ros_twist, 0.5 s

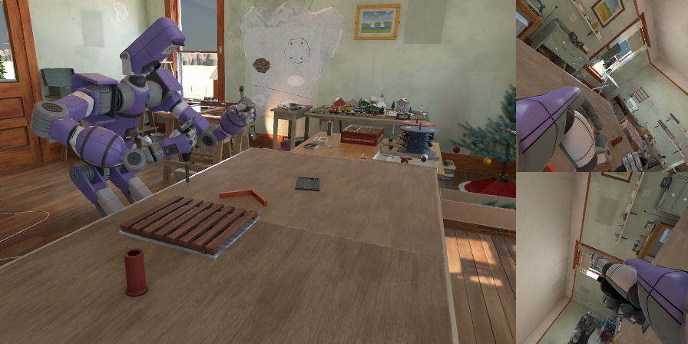R 550 -208 1019, -1 95 33, 99 -3 10, 0, tips 66 95 79, 21 34 77, 5 30 65, -11 29 62. L 597 -10 1048, -21 -97 -7, -98 21 6, 2, tips 17 -35 107, 18 -60 108, 7 -44 74, -10 -41 66. Base. Camera 1265 -1203 1237, -41 86 -29, 90 43 2

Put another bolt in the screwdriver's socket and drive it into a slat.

right_twist: {linear: {x: -0.003, y: -0.014, z: -0.070}, angular: {x: -0.02, y: 0.01, z: -0.03}}
right_gripper: {position: 0.000}
right_thumb: {thumb_x: 0.000, thumb_y: 0.000, thumb_z: 0.000}
right_index: {index_x: 0.000, index_y: 0.000, index_z: 0.000}
right_middle: {middle_x: 0.000, middle_y: 0.000, middle_z: 0.000}
right_ring: {ring_x: 0.000, ring_y: 0.000, ring_z: 0.000}
left_twist: {linear: {x: -0.001, y: -0.001, z: 0.001}, angular: {x: 0.00, y: 0.00, z: 0.00}}
left_gripper: {position: 0.002}
left_thumb: {thumb_x: 0.000, thumb_y: 0.000, thumb_z: 0.000}
left_index: {index_x: 0.000, index_y: 0.000, index_z: 0.000}
left_middle: {middle_x: 0.000, middle_y: 0.000, middle_z: 0.000}
left_ring: {ring_x: 0.000, ring_y: 0.000, ring_z: 0.000}
cmd_vel: {linear: {x: 0.000, y: 0.000}, angular: {z: 0.000}}
